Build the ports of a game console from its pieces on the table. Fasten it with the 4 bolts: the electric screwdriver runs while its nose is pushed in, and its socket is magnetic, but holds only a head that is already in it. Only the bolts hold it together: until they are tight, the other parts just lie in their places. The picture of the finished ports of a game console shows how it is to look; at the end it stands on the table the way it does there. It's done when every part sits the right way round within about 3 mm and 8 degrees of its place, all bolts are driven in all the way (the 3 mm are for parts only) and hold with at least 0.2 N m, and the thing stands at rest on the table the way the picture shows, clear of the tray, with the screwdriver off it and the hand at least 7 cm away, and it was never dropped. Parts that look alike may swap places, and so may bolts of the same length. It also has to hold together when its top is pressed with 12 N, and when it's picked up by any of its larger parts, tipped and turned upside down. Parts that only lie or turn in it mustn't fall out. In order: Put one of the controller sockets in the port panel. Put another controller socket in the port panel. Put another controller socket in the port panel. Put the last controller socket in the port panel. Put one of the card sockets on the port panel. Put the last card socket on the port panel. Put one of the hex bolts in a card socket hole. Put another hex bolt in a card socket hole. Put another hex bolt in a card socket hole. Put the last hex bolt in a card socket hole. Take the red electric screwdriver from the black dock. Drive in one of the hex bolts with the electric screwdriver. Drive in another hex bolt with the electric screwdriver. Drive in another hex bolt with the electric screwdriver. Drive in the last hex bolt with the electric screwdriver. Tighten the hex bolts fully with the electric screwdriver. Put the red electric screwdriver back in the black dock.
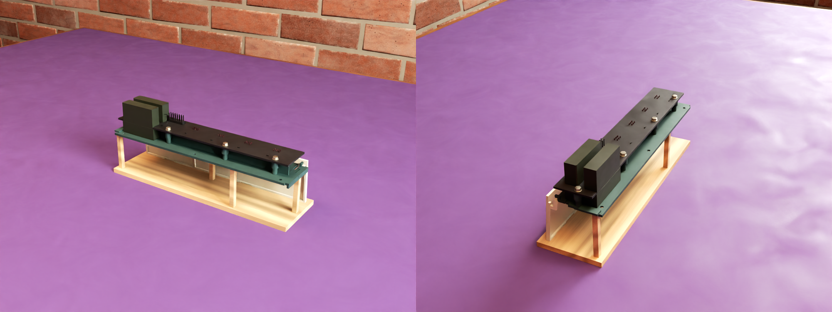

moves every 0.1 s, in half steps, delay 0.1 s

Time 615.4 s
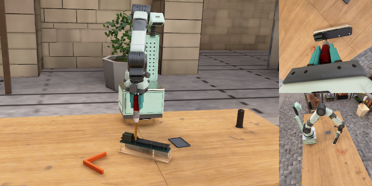C515 R502610598503600507591500459030e503503658

R500510504
R500506504
hold
R498506502
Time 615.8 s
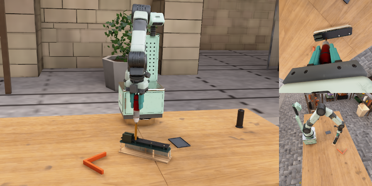C515 R502610598503600507591500459030e503503659

hold
hold
hold
hold
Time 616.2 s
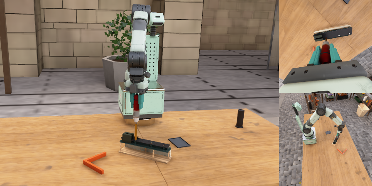C515 R502610598503600508591500459030e503503659

hold
hold
hold
hold
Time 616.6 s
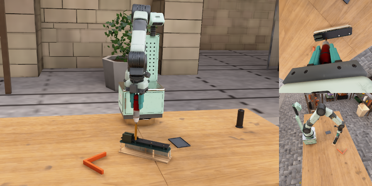C515 R502610598503600508591500459030e503503659

hold
R498506504
R500506506
R500506508
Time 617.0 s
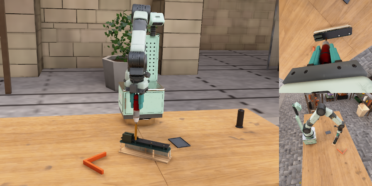C515 R502610598503600507591500459030e503503659

R498506508
R496506508
R494506508
hold
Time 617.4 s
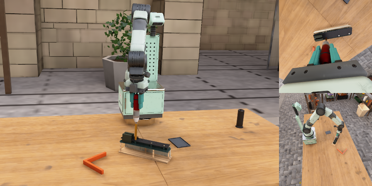C515 R502610598503600506591499459030e503502659

R494506504
hold
R496506502
R498508502
